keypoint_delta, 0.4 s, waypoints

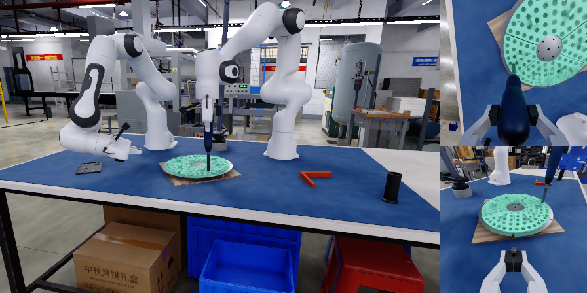R -336 278 1005, 93 25 27, 28 0 -96, 2. L -46 166 957, 1 100 0, -3 0 100, 36. Camera 380, 0 24 97, 100 -1 0

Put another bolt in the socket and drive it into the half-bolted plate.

R516508505508481493505481502 L500501500500500491500500509
